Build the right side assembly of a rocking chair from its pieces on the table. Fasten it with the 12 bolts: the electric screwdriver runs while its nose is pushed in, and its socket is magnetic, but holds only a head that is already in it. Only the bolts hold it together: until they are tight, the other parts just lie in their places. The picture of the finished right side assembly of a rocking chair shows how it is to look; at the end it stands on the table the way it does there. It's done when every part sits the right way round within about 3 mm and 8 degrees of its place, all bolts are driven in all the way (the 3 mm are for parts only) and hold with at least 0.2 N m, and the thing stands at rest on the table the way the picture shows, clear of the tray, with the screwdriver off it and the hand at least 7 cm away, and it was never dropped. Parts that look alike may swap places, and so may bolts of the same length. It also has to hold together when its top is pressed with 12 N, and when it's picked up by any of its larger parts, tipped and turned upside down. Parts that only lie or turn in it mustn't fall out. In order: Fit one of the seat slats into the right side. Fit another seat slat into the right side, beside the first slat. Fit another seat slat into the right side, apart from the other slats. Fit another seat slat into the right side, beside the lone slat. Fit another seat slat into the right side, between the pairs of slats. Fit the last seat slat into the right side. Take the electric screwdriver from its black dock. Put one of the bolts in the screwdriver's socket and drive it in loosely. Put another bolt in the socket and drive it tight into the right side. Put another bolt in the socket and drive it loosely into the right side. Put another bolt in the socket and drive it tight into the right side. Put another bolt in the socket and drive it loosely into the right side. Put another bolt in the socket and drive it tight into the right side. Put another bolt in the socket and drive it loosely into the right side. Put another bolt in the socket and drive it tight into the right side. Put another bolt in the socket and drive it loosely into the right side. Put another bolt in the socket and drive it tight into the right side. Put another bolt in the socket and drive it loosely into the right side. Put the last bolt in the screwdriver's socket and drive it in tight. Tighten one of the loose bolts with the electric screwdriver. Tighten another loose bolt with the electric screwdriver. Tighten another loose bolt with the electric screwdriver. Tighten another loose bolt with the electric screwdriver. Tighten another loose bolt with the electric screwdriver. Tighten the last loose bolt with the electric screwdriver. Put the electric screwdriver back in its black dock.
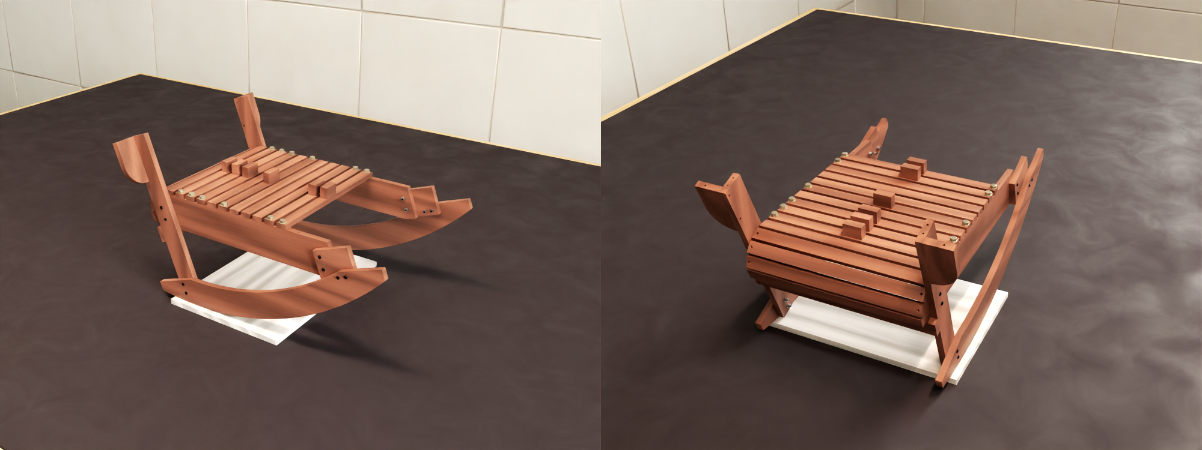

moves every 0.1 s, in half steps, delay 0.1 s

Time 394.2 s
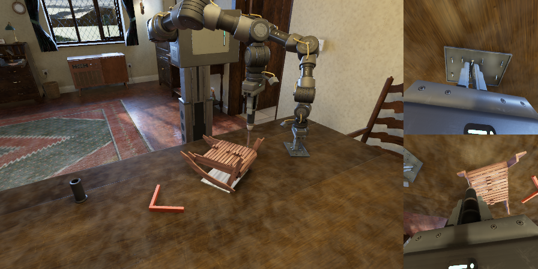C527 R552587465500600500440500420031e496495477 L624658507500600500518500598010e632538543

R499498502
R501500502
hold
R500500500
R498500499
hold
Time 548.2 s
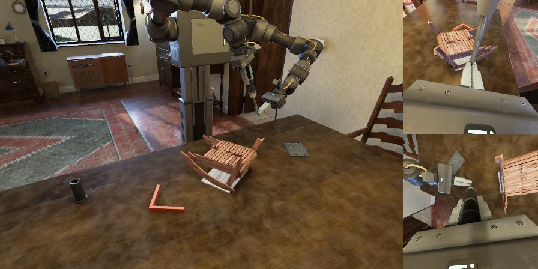C527 R553564494535593510445528421031e472481471 L567604498423550459458509590002e651544576

L498498501513538504500
L498500501513540504500
L498500501515540504500
L498498501515538504500
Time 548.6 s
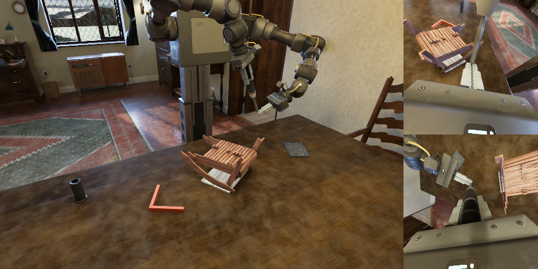C527 R553564494535593510445529421031e472481471 L567604499415550487484499599002e647538563

L498498501513538504500
L498500501513538504500
L498502499513538504500
L498502499513538504500
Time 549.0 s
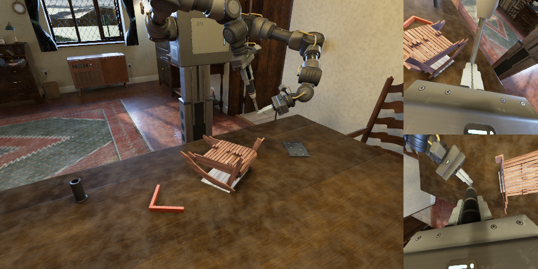C527 R553564494535593510445529421031e472481471 L567604499413547516512488599001e636533546

L498500499512534503500
L498498499506522500500
hold
L499498504500502500500
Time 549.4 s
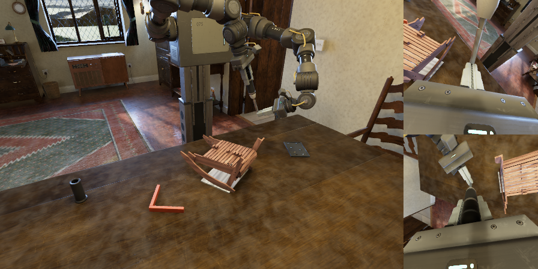C527 R553564494535593510445529421031e472481471 L567603498418543538533481592002e619529531

hold
hold
hold
hold
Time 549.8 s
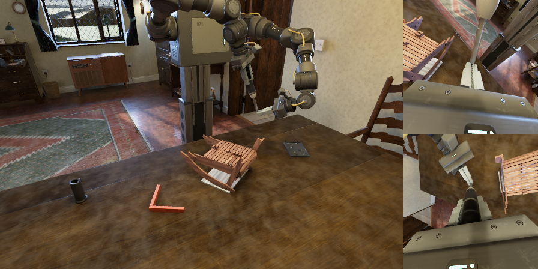C527 R553564494534593510445529421031e472481471 L567603499419543539534481592002e619528530

hold
hold
hold
hold
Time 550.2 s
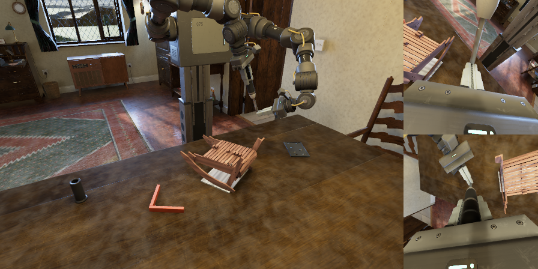C527 R553564494534593510445529421031e472481471 L567603498419543539534481592002e619528530

hold
hold
hold
L500498500
hold
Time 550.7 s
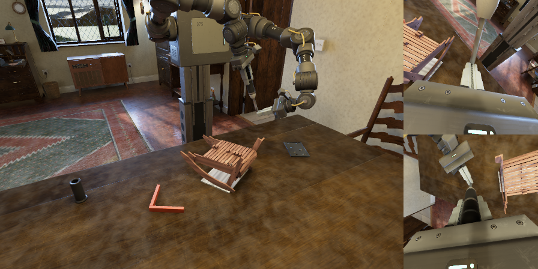C527 R553564494534593510445529421031e472481471 L567603498419543539534481592002e619528530

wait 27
L500500500500500500514
L500500500500500500508
hold
L499500502
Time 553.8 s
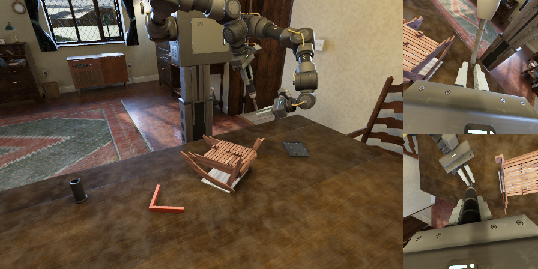C527 R553564494535593510445529421031e472481471 L567603498419543539534481592016e619528530

hold
hold
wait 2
L505500497
L521500493
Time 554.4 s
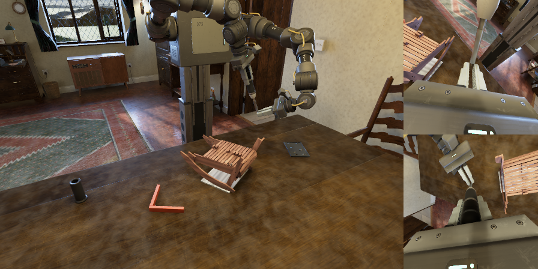C527 R553564494535593510445529421031e472481470 L567603498419543539534481592010e619528530

R497494497 L536502489505496495500
R489486487499500502500 L545512494517488482500
R479484465498500506500 L545522502530478469500
R465492434497500512500 L541528509539468457500
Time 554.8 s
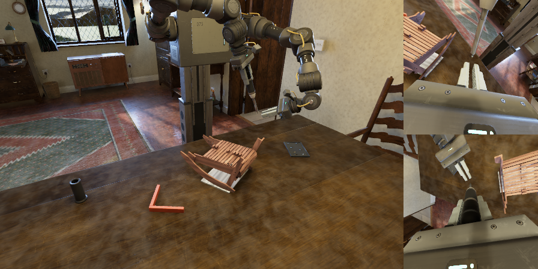C527 R552563493534593510445529421031e471480470 L573604497420545538530474592010e618528529

R454504412496500515500 L538532513545462450500
R450508403494500515500e481488501 L534532514545458450500
R449510401493500517500 L533534515545454452500
R449510401493500517500 L535534516543452452500
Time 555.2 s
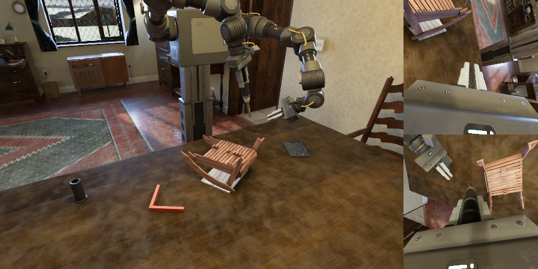C527 R544563477525597508443521420031e467478470 L581611499427560534493444583010e621528531

R452510404493500517500 L535534516540450453500
R451508401493500517500 L535534516536448454500
R451508399493502519500 L535534516536446454500
R452512404493502519500 L536534514533442455500
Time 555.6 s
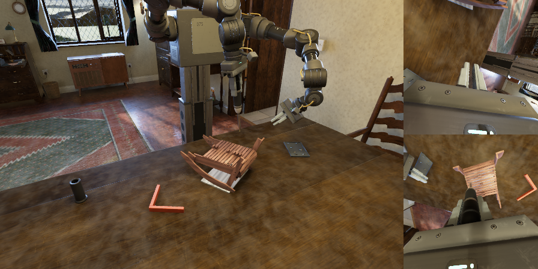C527 R533566456513599504441511420031e467477471 L589618502438573529447434553010e627530536

R459522416496500515500 L536534514529440456500
R470538438497500512500 L536536514526438459500
R482550460496500507500e519546491 L536534512523436461500
R491558481 L537532515523434463500
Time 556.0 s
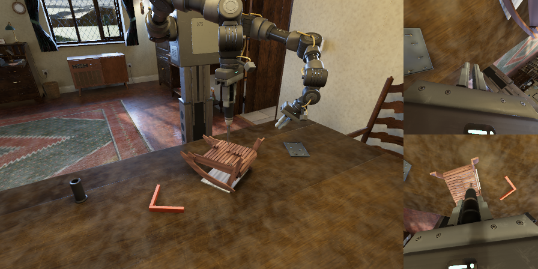C527 R525571439502600501440502420031e473481471 L596625505452585523414449509010e633534543

R496560493 L537532515521432462500
R498548499 L536532514517432463500
R499536502 L536532514514430464500
R499526502 L537530517509428467500
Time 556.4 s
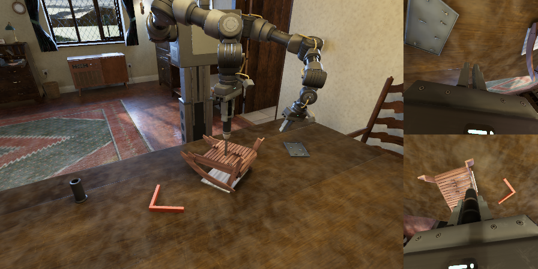C527 R524581436500600500440500420031e475490469 L603631507465592517410472466010e637539549

R499518502 L537530517507428469500
L537532515504426470500
L534532512502426471500
L532532513500424471500
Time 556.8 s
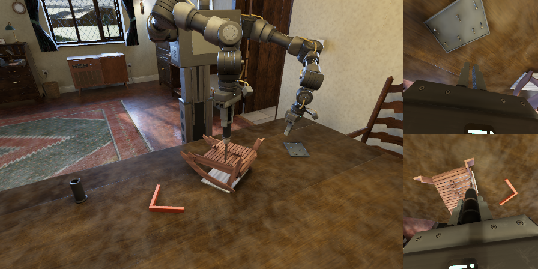C527 R524587436500600500440500420031e475493468 L611639510482598508440496420010e641543556

R499498502 L527534514497430474500
L524540511495444480500
L518546509495462488500
L513554506
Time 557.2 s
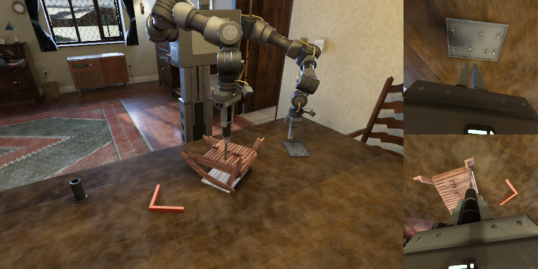C527 R523587436500600500440500420031e475493468 L617646513498600502484501401010e641549561

L509552505499494498500
L504538501
L500524500
L498510499
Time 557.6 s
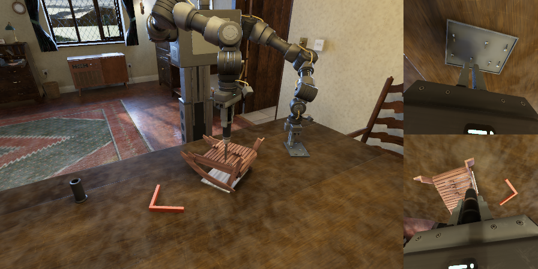C527 R524587436500600500440500420031e475493468 L619655513500600501493501400010e639555562

hold
hold
hold
hold
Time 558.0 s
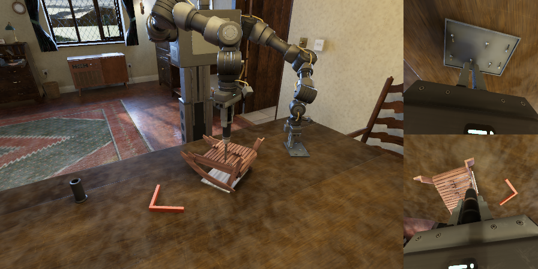C527 R524587436500600500440500420031e475493468 L619658513500600500492500400010e638556561

hold
hold
hold
hold
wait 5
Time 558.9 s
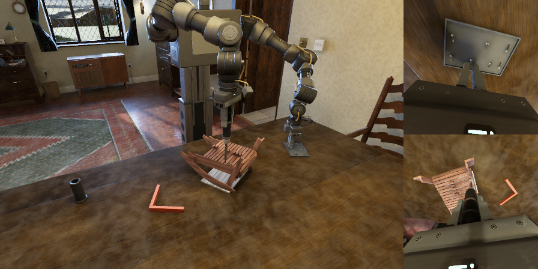C527 R523587436500600500440500420031e475493468 L619657513500600500492500400010e638556561

hold
hold
hold
hold
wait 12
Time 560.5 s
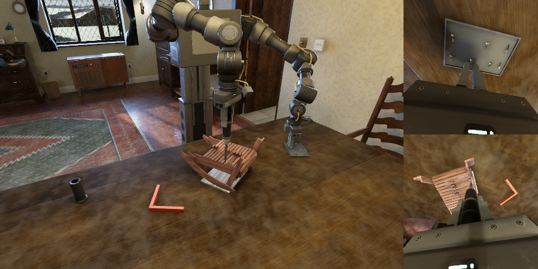C527 R523587436500600500440500420031e475493468 L619657513500600500492500400010e638556561

hold
hold
hold
hold
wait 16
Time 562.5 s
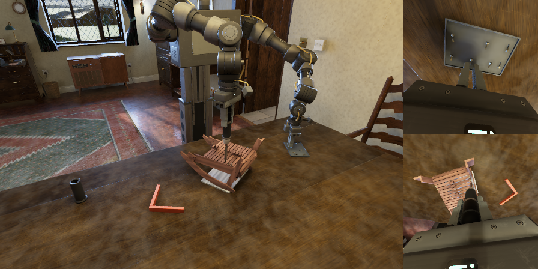C527 R523587436500600500440500420031e475493468 L619657513500600500492500400010e638556561

hold
hold
hold
hold
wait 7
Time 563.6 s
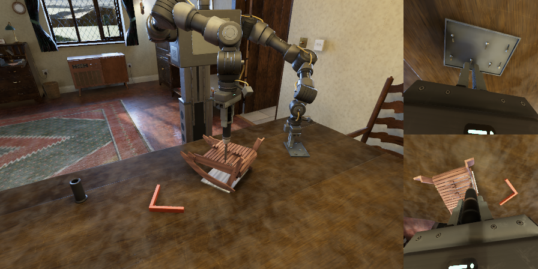C527 R523587436500600500440500420031e475493468 L619657513500600500492500400010e638556561

hold
hold
hold
hold
hold
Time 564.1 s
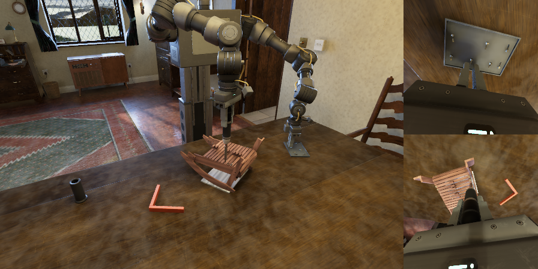C527 R523587436500600500440500420031e475493468 L619657513500600500492500400010e638556561

hold
hold
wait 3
R500500500
hold
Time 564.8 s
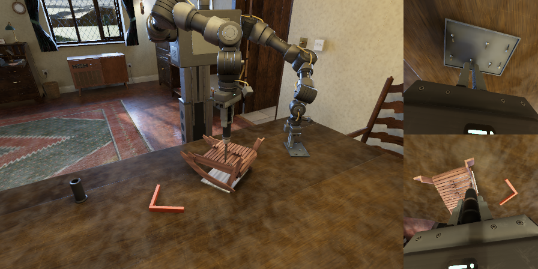C527 R523587436500600500440500420031e475493468 L619657513500600500492500400010e638556561

R498502501
hold
R498502501
hold
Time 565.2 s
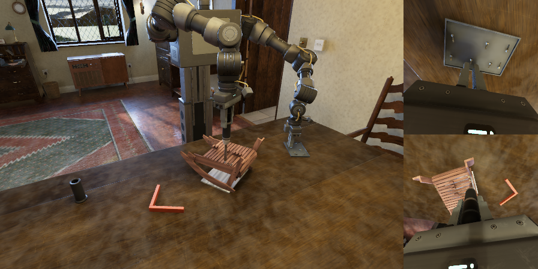C527 R523588436500600500440500420031e475493468 L619658513500600500492500400010e638556561

hold
R502498501
hold
hold
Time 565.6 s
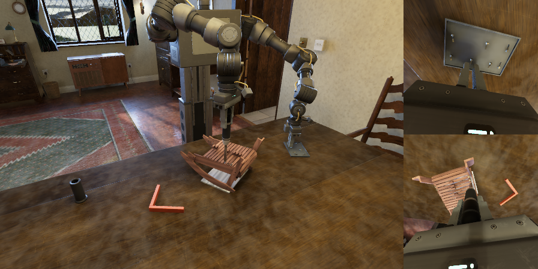C527 R523588436500600500440500420031e475494468 L619657513500600500492500400010e638556561

R499498502
R499500502
hold
hold
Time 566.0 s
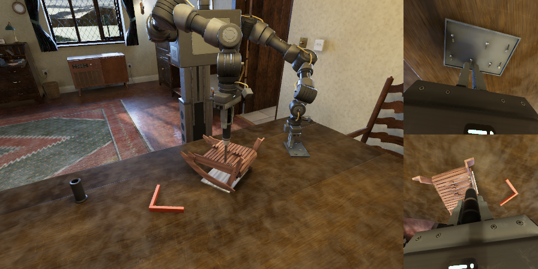C527 R523589436500600500440500420031e475494468 L619657513500600500492500400010e638556561

R500498500
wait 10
R499498502
R498500501
hold
R499500502
hold
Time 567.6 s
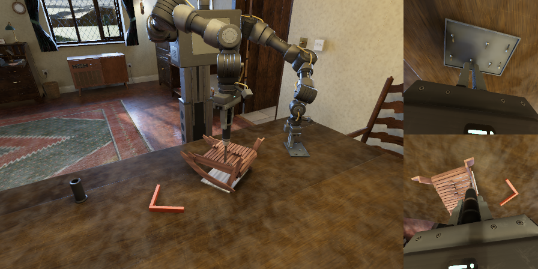C527 R523589436500600500440500420031e475494468 L619657513500600500492500400010e638556561

R501500502
hold
R499500502
hold
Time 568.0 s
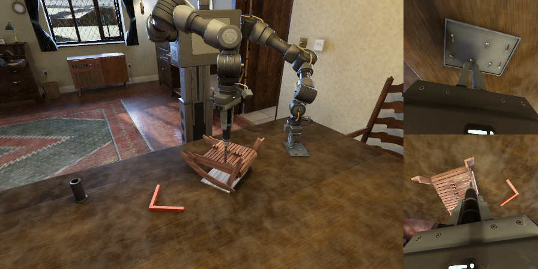C527 R523589436500600500440500420031e475495468 L619657513500600500492500400010e638556561

R498500499
hold
hold
R499500502
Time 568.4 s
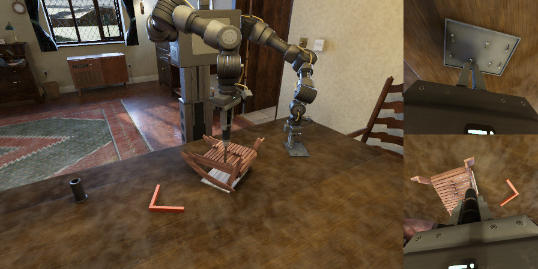C527 R523590436500600500440500420031e475495467 L619657513500600500492500400010e638556561

hold
R500500500
hold
hold
hold
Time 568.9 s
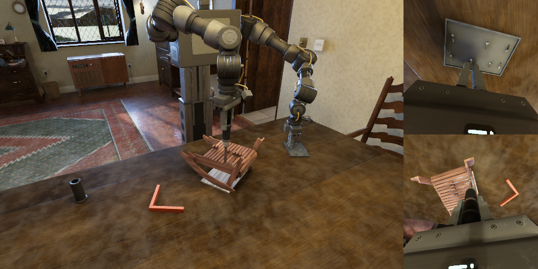C527 R523590436500600500440500420031e475495468 L619657513500600500492500400010e638556561

hold
hold
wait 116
L500504500
R500502500 L500508500
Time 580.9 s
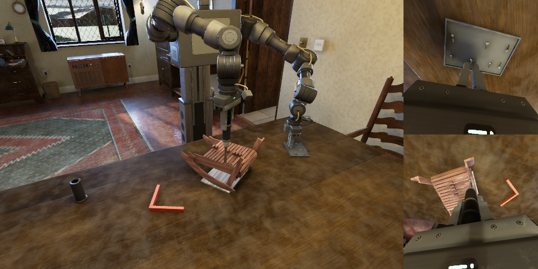C527 R523590436500600500440500420031e475495467 L619657513500600500492500400010e638556561

R500504500 L500510500
R500506500 L500508500
R499506502 L500508500
R500506500 L501508498
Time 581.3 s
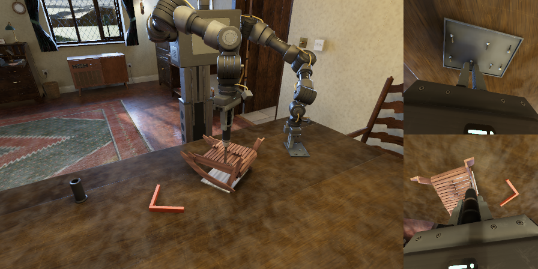C527 R523590436500600500440500420031e475495468 L619659514500600500492500400010e638557561

R500506500 L501506498
R498506499 L500506500
R498506499
R498506499 L500504500
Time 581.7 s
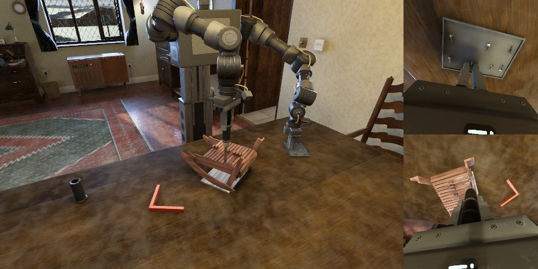C527 R523591436500600500440500420031e475495467 L619661513500600500492500400010e637557561

hold
hold
L501500498500500500491
hold
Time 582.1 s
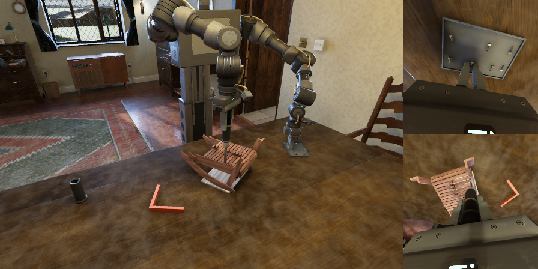C527 R523591436501600500440500420031e475496467 L619661513500600500492500400010e637558561

R498506499
L500500500
hold
R500506500
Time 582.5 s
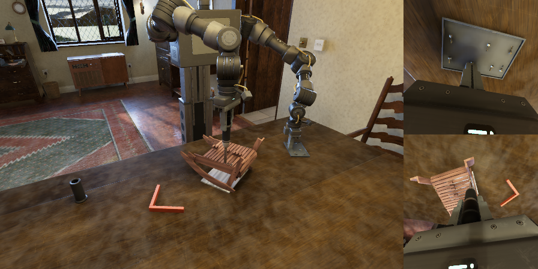C527 R523591436501600500440500420031e475496467 L619661513500600500492500400002e637558561

hold
hold
hold
L500496500
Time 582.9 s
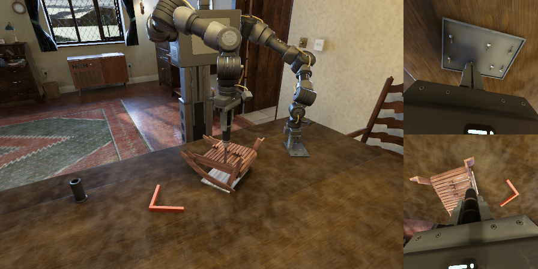C527 R523591436500600500440500420031e475496467 L619661513500600500492500400002e637558561

L500492500
L499486498
L499486498
L501490498
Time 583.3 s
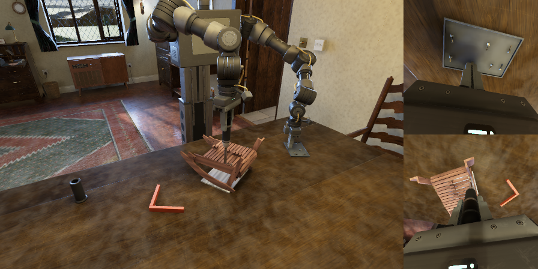C527 R523591436500600500440500420031e475496467 L619659513500600500492500400002e638557561

hold
hold
hold
hold
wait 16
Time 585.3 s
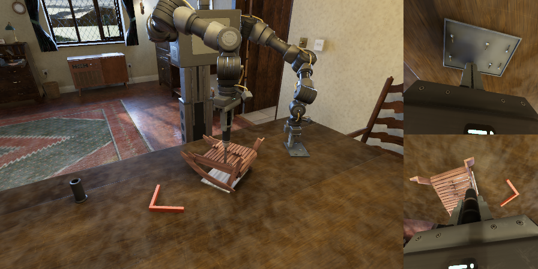C527 R523591436500600500440500420031e475496467 L619658513500600500492500400002e638556561

hold
hold
hold
hold
